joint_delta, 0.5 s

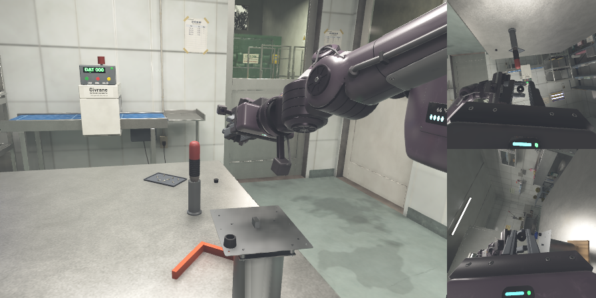R joints 34 100 -68 121 30 31 152, 483 -252 323, 62 78 3, 26 -17 -95, 18. L joints 112 17 -120 105 3 -2 -88, 481 -204 313, 22 -89 -40, 96 13 24, 29. Torso joints 710. Base. Camera 681 396 447, -26 -93 -25, -96 27 3

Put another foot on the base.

R500501501501499499500482 L503470504474504506513500 B500500500
